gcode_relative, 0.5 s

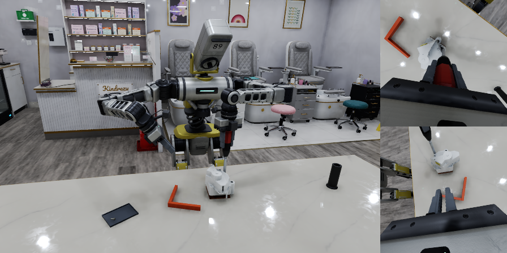R 439 -232 224, 0 62 -78, 100 0 0, 10. L 413 12 216, 0 -1 -100, -26 97 -1, 33. Base. Camera 1327 -342 645, -92 19 -34, 20 98 1

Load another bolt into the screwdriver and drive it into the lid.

T2 G91 G1 X-0.1 Y-0.1 Z-1.5 A0.0 B0.0 C0.0 S23.4
